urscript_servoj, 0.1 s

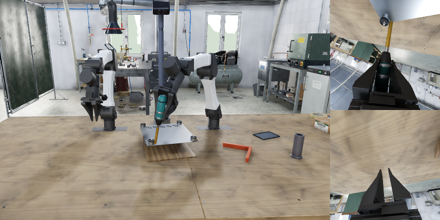R joints -5 -16 115 60 90 0, 305 -323 139, 37 -3 -93, 9 100 0, 18. L joints 36 24 69 37 90 15, 489 -23 199, 62 -45 -65, 43 88 -19, 33. Camera 1451 -45 502, -96 4 -27, 4 100 0
servoj([-0.0958, -0.2837, 1.9995, 1.0501, 1.5676, -0.0033]) # right
rq_move(195) # right
servoj([0.6245, 0.4258, 1.2088, 0.6377, 1.5717, 0.2533]) # left
rq_move(144) # left

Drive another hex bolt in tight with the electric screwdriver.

servoj([0.6245, 0.4258, 1.2068, 0.6396, 1.5709, 0.2563]) # left
rq_move(178) # left
